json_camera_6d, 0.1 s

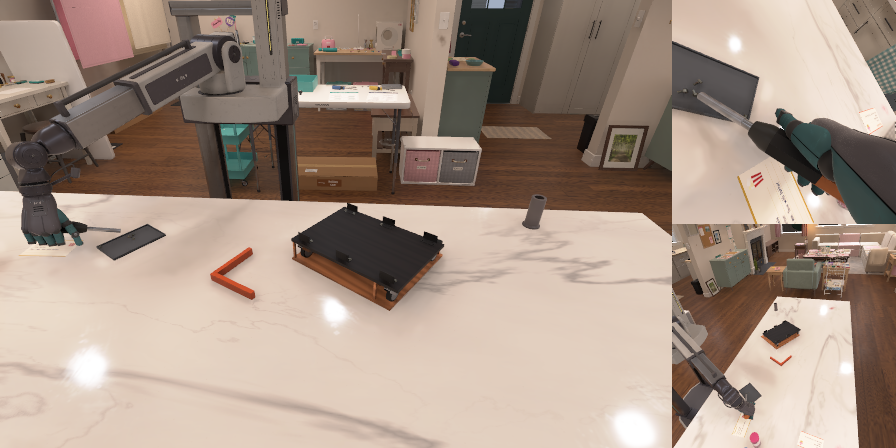R -732 45 981, -21 64 74, 38 75 -54, 0, tips 65 96 79, 21 41 86, 5 33 78, -11 31 73, -28 39 72. Base. Camera 573, -1 -86 -52
{"arm": {"position": [-0.732, 0.045, 0.981], "rotation": [0.901, -0.162, 0.402, 0.377, 0.750, -0.543], "gripper": 0.000, "thumb": [0.065, 0.096, 0.079], "index": [0.021, 0.041, 0.086], "middle": [0.005, 0.033, 0.078], "ring": [-0.011, 0.031, 0.073], "little": [-0.028, 0.039, 0.072]}, "base": [0.000, 0.000, 0.000]}

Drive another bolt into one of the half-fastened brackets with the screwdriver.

{"arm": {"position": [-0.741, 0.033, 1.002], "rotation": [0.959, -0.083, 0.269, 0.231, 0.777, -0.586], "gripper": 0.000, "thumb": [0.064, 0.095, 0.080], "index": [0.021, 0.039, 0.081], "middle": [0.005, 0.033, 0.071], "ring": [-0.011, 0.031, 0.068], "little": [-0.028, 0.038, 0.069]}, "base": [0.000, 0.000, 0.000]}
